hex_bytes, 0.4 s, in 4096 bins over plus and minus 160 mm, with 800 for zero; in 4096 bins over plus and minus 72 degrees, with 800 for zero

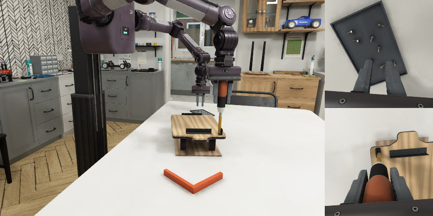R 216 180 828, 0 100 -1, -100 0 2, 35. L 238 338 1423, 0 100 0, -99 0 13, 20. Base. Camera 395, 0 25 97, 100 -1 0

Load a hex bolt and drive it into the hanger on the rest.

7FF80583E800800800FEE7FC801800800800800D23800800800
